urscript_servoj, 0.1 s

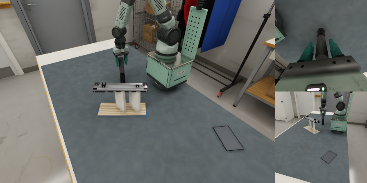R joints 5 24 -25 139 29 22 43, 281 -172 948, 0 0 -100, 99 -15 0, 54. Camera 703 676 1482, -42 -64 -65, -84 55 0
servoj([0.0862, 0.4214, -0.4390, 2.4185, 0.5057, 0.3778, 0.7555])
rq_move(109)

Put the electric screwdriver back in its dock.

servoj([0.0154, 0.3662, -0.5159, 2.4058, 0.4334, 0.4479, 0.8238])
